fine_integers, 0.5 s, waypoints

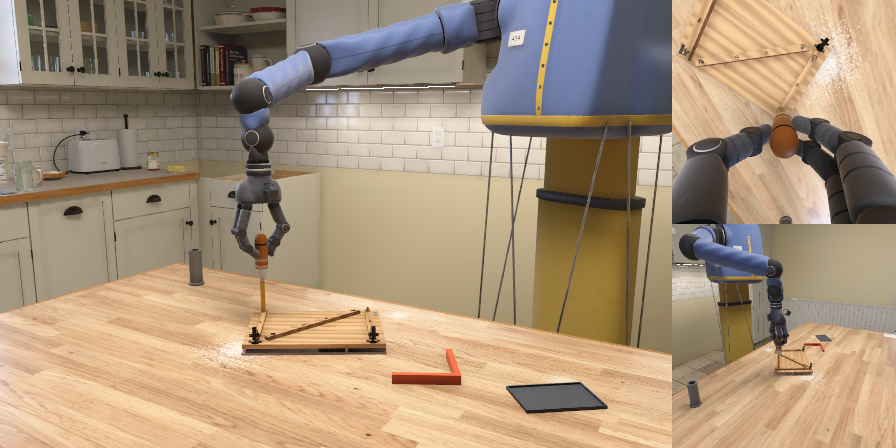R 894 -158 190, 2 4 -100, 100 -5 2, 18, tips 0 -25 175, 15 19 177, -15 13 176. Base. Camera 1497 1141 523, -52 -83 -19, -85 53 0
89380,-15788,19033,-22659,-21520,-748,1792,0,-2465,17487,1517,1852,17656,-1517,1302,17592,0,0,0

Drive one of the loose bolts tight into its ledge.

89254,-15714,18763,-22660,-21527,-759,306,0,-566,16695,1517,-556,16547,-1517,618,17312,0,3,-3
